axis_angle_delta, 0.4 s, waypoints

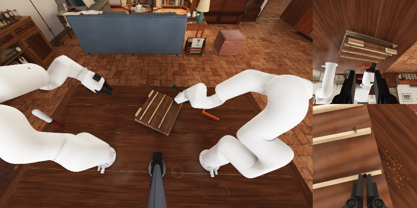R 481 -136 80, 34 43 -84, 80 -60 1, 5. L 414 328 250, 0 -64 -77, 100 0 0, 30. Camera -87 2 799, 59 2 -81, 3 -100 0

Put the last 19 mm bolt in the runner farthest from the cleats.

right position: 0.0 0.0 -0.4; rotation: -0.16 -0.50 0.85 0.1; gripper: 0.3
